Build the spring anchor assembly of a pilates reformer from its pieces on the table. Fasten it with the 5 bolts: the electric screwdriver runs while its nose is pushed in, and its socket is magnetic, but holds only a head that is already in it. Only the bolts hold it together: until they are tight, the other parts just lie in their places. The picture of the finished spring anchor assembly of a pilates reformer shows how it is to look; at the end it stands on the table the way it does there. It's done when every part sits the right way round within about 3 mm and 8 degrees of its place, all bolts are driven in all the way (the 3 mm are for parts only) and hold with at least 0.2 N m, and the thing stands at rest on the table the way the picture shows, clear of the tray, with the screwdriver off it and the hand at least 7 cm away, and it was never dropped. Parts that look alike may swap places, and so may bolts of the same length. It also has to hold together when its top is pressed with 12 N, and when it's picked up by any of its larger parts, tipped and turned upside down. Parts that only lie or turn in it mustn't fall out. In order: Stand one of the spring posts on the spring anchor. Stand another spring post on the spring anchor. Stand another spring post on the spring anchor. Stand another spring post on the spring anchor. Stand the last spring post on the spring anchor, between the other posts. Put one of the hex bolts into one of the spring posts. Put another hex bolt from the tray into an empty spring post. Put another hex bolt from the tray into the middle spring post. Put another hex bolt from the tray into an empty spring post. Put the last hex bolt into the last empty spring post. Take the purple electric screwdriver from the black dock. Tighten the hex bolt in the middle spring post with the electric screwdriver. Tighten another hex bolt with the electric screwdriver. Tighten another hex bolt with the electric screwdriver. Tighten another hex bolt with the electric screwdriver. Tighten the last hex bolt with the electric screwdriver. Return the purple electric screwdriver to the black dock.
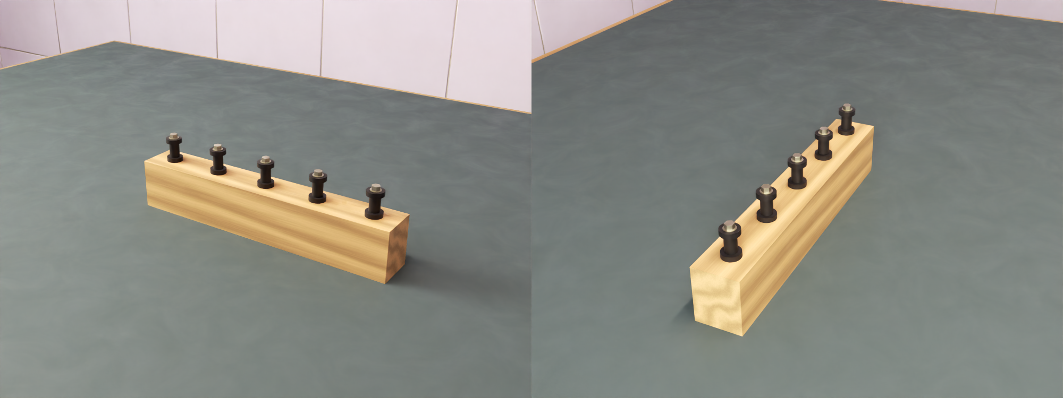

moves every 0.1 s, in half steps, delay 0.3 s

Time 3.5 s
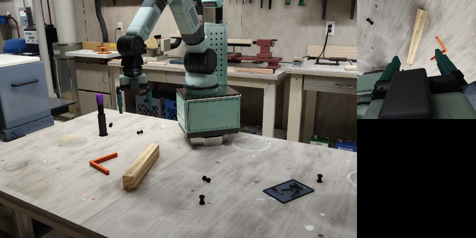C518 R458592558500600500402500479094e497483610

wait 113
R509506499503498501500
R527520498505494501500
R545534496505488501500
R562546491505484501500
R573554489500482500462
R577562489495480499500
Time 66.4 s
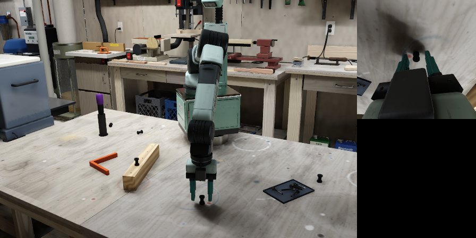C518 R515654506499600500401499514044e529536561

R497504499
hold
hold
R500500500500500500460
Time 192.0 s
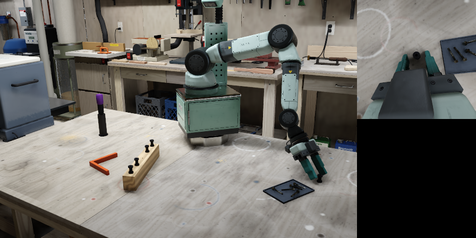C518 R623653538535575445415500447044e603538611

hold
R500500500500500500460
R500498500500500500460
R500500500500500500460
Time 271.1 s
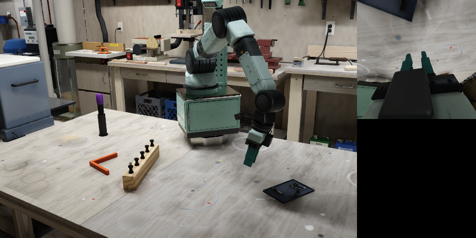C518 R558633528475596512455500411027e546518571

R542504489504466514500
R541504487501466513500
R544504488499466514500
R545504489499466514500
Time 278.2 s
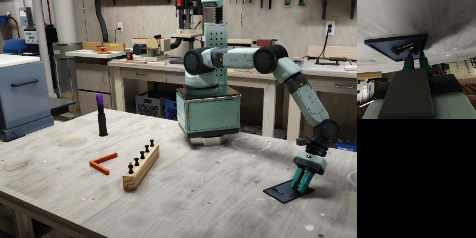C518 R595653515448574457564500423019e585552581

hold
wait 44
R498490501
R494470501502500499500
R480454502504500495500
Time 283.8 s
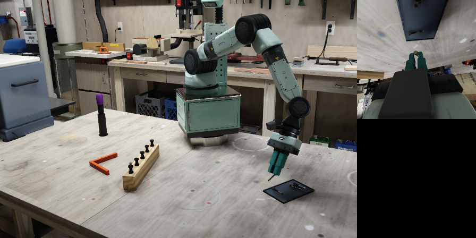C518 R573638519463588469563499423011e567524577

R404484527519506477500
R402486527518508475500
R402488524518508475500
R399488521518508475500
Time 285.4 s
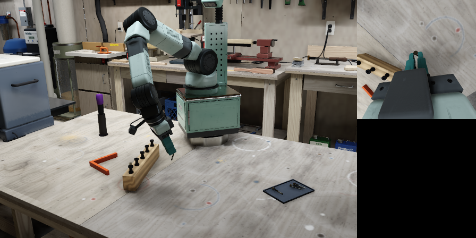C518 R488626542537592515536501407011e464518594

R411498530508518474500
R423502528505516478500
R438506521504516484500
R458508511503512489500
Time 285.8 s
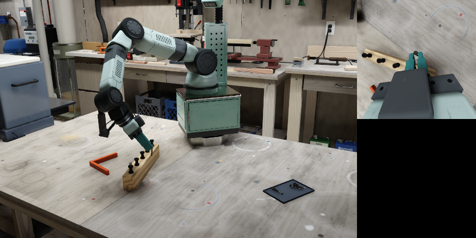C518 R470624548554583514524500403011e450527605

R474514507500506493500
R489514502501502497500
R496510500
hold
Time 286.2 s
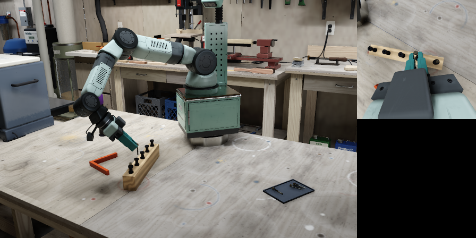C518 R456625552566574509513501401011e444537610

hold
hold
hold
hold
hold
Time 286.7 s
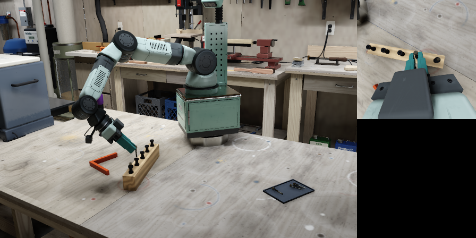C518 R455627553567574509512501401011e443539610

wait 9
R500504500
R498506501
R498506501
hold
R499504498
hold
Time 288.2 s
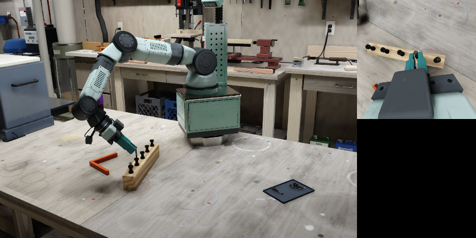C518 R455628553567574509512501401011e443540610

R500502500
R501502502
hold
R498502501
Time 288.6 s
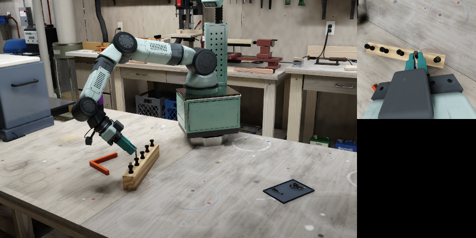C518 R455629552567574509512501401011e443540610

hold
R500502500
R500504500
R500506500
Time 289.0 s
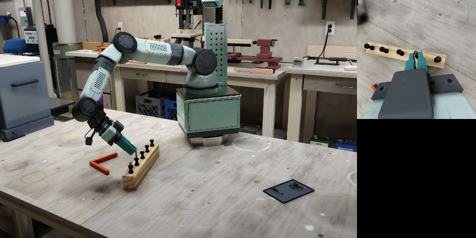C518 R455629553567574509512501401011e443540610

R500506500
R502506499
R501506497
R499508498
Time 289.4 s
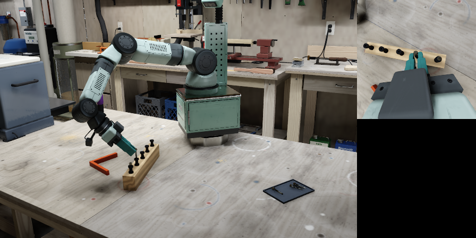C518 R455630553567574509512501401011e442541610

R500508500
R500508500
R500510500
R500510500
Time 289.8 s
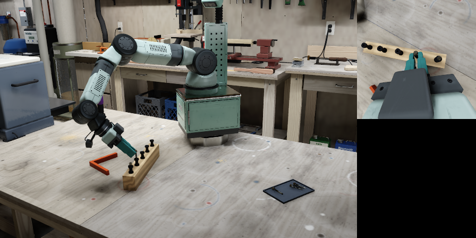C518 R455632552567574509512501401011e442542609

R500510500
R500508500
R501508502
R501508502
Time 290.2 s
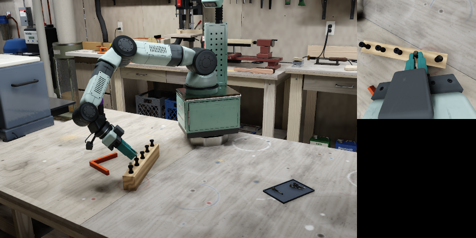C518 R455634553567574509512501401011e442544609

R500506500
R500504500
hold
R500502500
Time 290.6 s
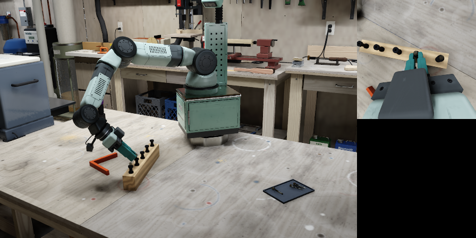C518 R455636553567574509512501401011e442545609

hold
hold
hold
hold
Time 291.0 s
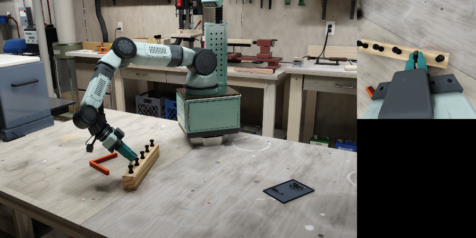C518 R455636553567574509512501401011e442545608

R500500500500500500514
hold
hold
hold
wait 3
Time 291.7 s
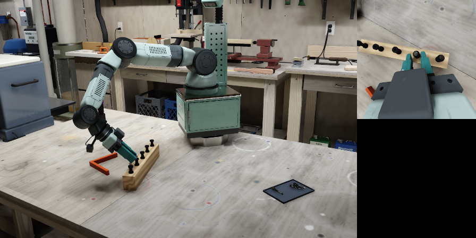C518 R455636553567574509512501401025e442545608

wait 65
R502490499
R502468499500504500500
R502452496499512498500
R510450489499524498500
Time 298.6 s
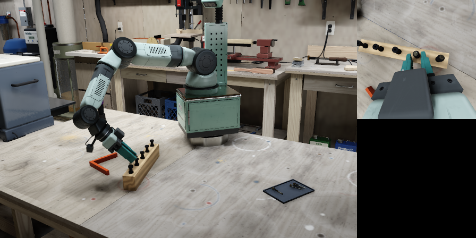C518 R455636553567574509512501401025e442545608

R518460487501532497500e497460537
R523470484501536497500
R525476483499538498500
R523480484500538500500
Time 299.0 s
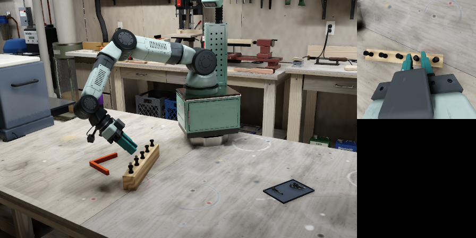C518 R457626551568573500500501400025e442538612

R523484484500538500500
R524488486499538498500
R522490487499536498500
R523490484500536500500
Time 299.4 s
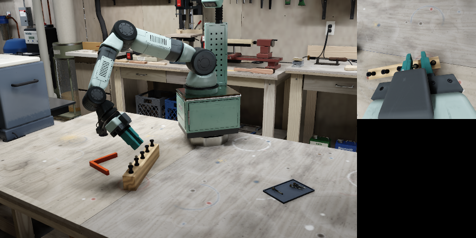C518 R461622548566573483475501403025e442530620

R523492484501538502500
R524492486501538502500
R525492487500536500500
R525494487500538500500
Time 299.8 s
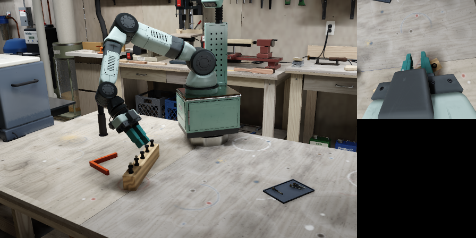C518 R467619544558573463445501417025e443523625

R524494486501538502500
R523494488501538502500
R523496488501536502500
R523496488504536502500
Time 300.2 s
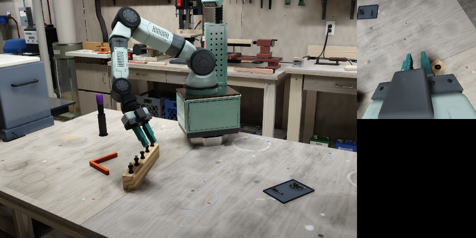C518 R473618541544573449423501436025e445517629

R525496487504538502505
R523496488503538501500
R524496490503536501500
R527498491504536502497
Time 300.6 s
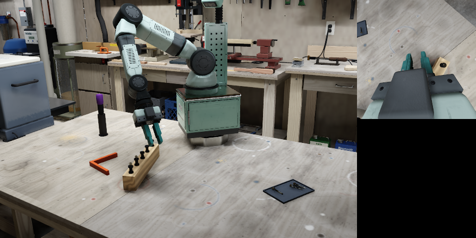C518 R478617538527575440408501460025e447514629

R525498492505538501500
R525498492505538501500e517498459
R525500492505536501500
R530500491506536499500
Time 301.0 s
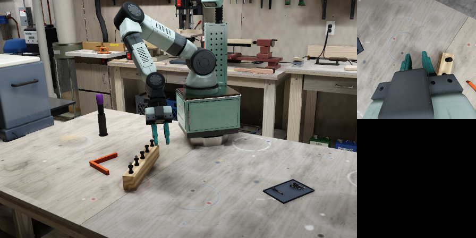C518 R483616537508577437401501488028e450513624

R528498492506536499500
R527498495508536498500e533494447
R527498498508536498500
R528498497508536498500
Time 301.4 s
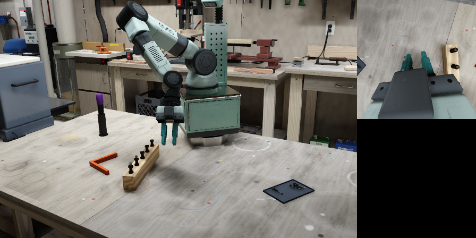C518 R489616535491580441401501516027e454512614

R530500496508536498500e536502451
R531502498510536497500
R536502497509536495500
R535502495509536495500e532510457
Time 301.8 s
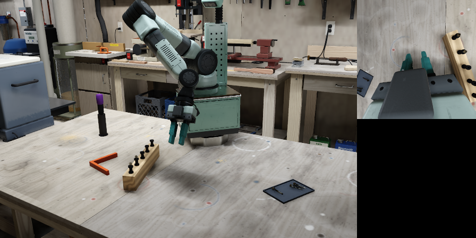C518 R495616534477584450410501543027e462510603

R537504496509536492500
R535504495509534492500
R535502495506534491500
R536502497508534490500e519520470
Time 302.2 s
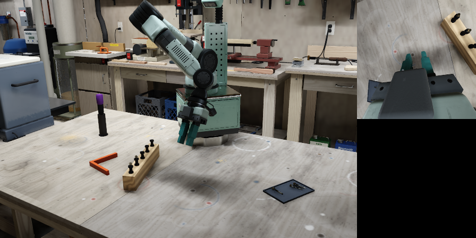C518 R503616534468588464425500567027e470512593

R534504498507534489500
R537506499507536489500
R537506499506534487500
R540504497505534485500
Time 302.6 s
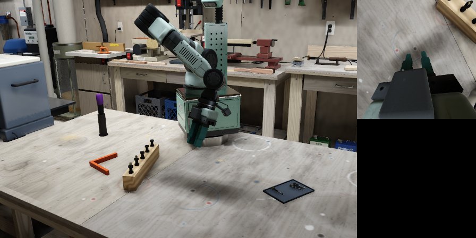C518 R511617533467592478445500584027e476515585

R543504498505534485500
R544506499504534484500
R541506499504532484500e499522487
R542504496503532482500
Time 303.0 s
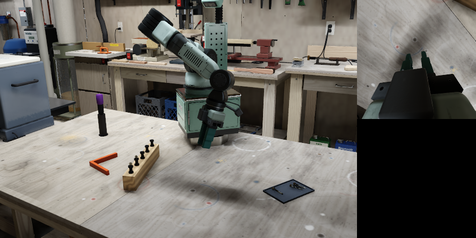C518 R520618533472596491470500595027e479519580

R544504495500532481500
R544506495500532481500
R544506495499530479500
R547506493497532479500
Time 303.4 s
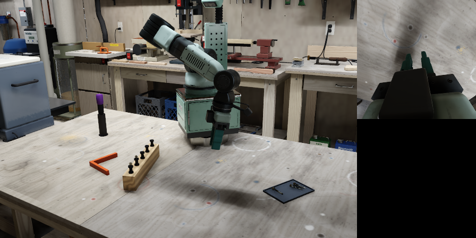C518 R529619533484599499495500600027e480523577

R545508494497530479500
R546506495495528480500
R544506495494530478500e490514499
R545508494491530477500
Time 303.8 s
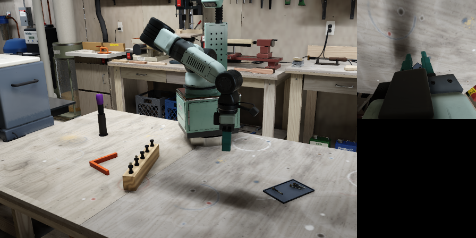C518 R539620532499600500519500598027e481526575

R545512494491528477500
R547512493489526478500
R546514491487528478500
R546514491485528479500e505502497
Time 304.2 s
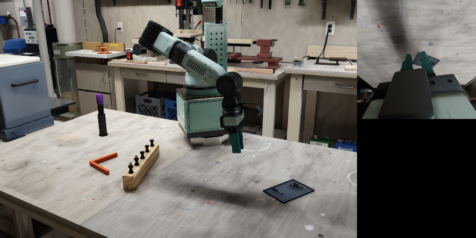C518 R549622530515599493541500591027e479529575

R544514492484526477500
R544516492482526478500
R544520492481526481500e507528484
R546524491480524479500
